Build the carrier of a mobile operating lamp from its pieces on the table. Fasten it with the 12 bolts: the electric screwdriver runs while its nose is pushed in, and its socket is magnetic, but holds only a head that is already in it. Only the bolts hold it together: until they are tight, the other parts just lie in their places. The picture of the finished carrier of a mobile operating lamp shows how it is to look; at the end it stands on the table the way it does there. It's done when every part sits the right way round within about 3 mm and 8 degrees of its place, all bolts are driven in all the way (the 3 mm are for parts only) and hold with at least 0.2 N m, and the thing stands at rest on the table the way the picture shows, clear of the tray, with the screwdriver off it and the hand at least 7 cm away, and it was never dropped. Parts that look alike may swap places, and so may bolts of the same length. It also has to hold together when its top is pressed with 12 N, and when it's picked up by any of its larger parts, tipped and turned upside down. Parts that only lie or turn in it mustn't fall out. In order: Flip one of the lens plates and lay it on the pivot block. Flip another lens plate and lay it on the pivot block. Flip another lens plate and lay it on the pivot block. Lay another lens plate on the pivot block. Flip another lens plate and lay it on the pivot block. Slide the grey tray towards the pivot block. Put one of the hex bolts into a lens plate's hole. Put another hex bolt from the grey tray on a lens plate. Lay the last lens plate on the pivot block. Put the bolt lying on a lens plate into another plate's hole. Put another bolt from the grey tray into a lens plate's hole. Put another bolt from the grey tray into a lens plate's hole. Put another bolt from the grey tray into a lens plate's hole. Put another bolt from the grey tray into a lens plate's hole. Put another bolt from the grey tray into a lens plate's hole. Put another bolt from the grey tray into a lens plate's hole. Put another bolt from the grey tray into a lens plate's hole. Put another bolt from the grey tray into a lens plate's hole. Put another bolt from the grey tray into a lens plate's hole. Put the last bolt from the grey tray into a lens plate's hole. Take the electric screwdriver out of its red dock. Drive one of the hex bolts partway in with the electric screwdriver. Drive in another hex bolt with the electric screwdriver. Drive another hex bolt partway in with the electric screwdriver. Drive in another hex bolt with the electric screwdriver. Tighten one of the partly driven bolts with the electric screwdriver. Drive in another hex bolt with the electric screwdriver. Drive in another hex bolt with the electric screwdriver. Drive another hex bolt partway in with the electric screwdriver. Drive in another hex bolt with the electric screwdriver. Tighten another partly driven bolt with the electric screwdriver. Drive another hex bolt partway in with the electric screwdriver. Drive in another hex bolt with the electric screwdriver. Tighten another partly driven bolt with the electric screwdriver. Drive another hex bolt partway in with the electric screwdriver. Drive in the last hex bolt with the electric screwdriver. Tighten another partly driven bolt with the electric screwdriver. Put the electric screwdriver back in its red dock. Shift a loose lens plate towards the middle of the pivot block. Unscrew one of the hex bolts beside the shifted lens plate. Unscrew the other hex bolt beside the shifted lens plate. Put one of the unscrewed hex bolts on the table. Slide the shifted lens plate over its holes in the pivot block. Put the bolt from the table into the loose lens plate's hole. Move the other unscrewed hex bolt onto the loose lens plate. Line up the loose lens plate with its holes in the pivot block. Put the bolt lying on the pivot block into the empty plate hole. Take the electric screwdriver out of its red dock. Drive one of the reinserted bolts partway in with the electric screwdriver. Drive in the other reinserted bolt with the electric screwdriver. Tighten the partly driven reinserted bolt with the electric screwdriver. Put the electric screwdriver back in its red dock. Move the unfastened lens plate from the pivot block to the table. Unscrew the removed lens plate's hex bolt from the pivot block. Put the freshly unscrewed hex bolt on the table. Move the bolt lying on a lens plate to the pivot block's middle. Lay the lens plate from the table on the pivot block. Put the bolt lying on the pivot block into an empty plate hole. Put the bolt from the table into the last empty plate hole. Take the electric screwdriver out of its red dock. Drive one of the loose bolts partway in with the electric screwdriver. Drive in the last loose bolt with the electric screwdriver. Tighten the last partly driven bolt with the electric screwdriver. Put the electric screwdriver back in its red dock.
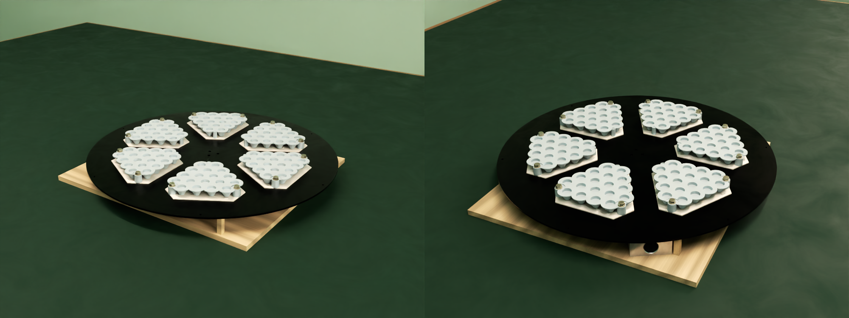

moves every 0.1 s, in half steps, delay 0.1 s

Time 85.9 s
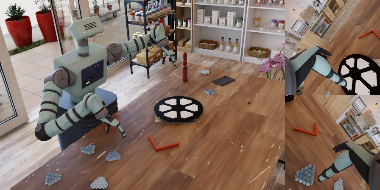C529 R450717544502600500589498455081t513490603i518589604m503590605e363706543 L530672646500600501432499573061t513511603i513411604m505463562e511659732

R496502501500486500500 L479506481493512499500t500489501i500511501
R494504503500476500500 L465512467487520498500t500488500i500512500
R493506504500468500500 L454518456483524500500t500489500i500512500
R493508504500464500500 L448522447482528498500t500488500i500513500
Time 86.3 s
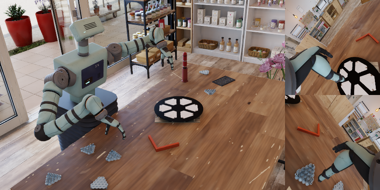C529 R449718545502600500595499468081t513490603i518589604m503590605e361708544 L524675640500600495440505580042t513498604i513424605m505463562e512664730

R491508503500462500500e494518508 L447524443482530498500t500486500i500513500
R491510503500462500500 L445524441480532500500t500493500i500505500
R494510503500464500500 L444524443480532500500t501482497i501516497m500500498
R493508504500464500500 L444522446480530500500t502469490i503529490m500500497
